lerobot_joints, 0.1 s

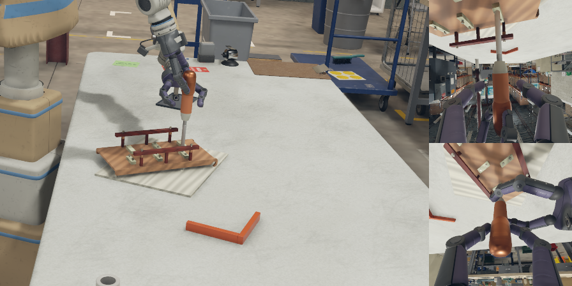R joints 100 11 -104 79 -66 -11 60, 542 -111 219, 43 8 -90, -14 99 3, 29, tips 0 -23 145, 0 22 145. L joints 69 7 -110 64 12 -1 -10, 540 -104 171, 48 -82 -31, 87 50 0, 57, tips 0 37 146, 0 -36 147. Torso joints 533. Base. Camera 1030 -1779 739, -22 91 -36, 96 27 9
{"right_j1.pos": 100.3, "right_j2.pos": 11.0, "right_j3.pos": -103.5, "right_j4.pos": 78.7, "right_j5.pos": -66.1, "right_j6.pos": -10.6, "right_j7.pos": 60.2, "right_grip.pos": 23, "right_thumb_x.pos": 0.0, "right_thumb_y.pos": -23.2, "right_thumb_z.pos": 145.1, "right_index_x.pos": 0.0, "right_index_y.pos": 22.2, "right_index_z.pos": 145.0, "left_j1.pos": 69.1, "left_j2.pos": 7.0, "left_j3.pos": -110.3, "left_j4.pos": 64.0, "left_j5.pos": 12.0, "left_j6.pos": -1.3, "left_j7.pos": -9.9, "left_grip.pos": 45, "left_thumb_x.pos": 0.0, "left_thumb_y.pos": 37.3, "left_thumb_z.pos": 146.2, "left_index_x.pos": 0.0, "left_index_y.pos": -36.4, "left_index_z.pos": 147.0, "t1.pos": 532.9, "forward.pos": 0.0, "left.pos": 0.0, "turn_left.pos": 0.0}

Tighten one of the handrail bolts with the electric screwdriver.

{"right_j1.pos": 100.3, "right_j2.pos": 11.0, "right_j3.pos": -103.5, "right_j4.pos": 78.7, "right_j5.pos": -66.1, "right_j6.pos": -10.6, "right_j7.pos": 60.2, "right_grip.pos": 11, "right_thumb_x.pos": 0.0, "right_thumb_y.pos": -0.1, "right_thumb_z.pos": 136.1, "right_index_x.pos": 0.0, "right_index_y.pos": -10.2, "right_index_z.pos": 130.0, "left_j1.pos": 69.4, "left_j2.pos": 11.1, "left_j3.pos": -110.9, "left_j4.pos": 69.8, "left_j5.pos": 13.0, "left_j6.pos": -3.0, "left_j7.pos": -11.2, "left_grip.pos": 47, "left_thumb_x.pos": 0.0, "left_thumb_y.pos": 37.4, "left_thumb_z.pos": 146.2, "left_index_x.pos": 0.0, "left_index_y.pos": -38.2, "left_index_z.pos": 147.0, "t1.pos": 532.9, "forward.pos": -0.1, "left.pos": 0.1, "turn_left.pos": 0.0}
